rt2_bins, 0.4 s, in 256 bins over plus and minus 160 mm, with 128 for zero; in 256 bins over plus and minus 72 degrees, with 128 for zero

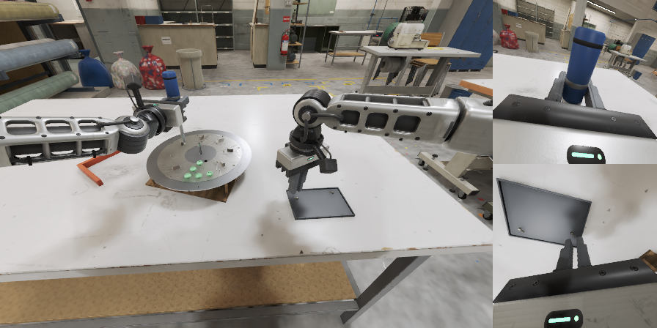R 472 -157 40, -1 0 -100, -43 90 0, 9. L 690 148 196, 97 -26 -1, -26 -97 1, 34. Base. Head -4 38. Camera 126 -6 394, 78 -6 -62, -7 -100 0

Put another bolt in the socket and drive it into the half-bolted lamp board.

0 129 127 126 128 128 135 232 128 128 125 128 128 128 255 128 128 128 128 128
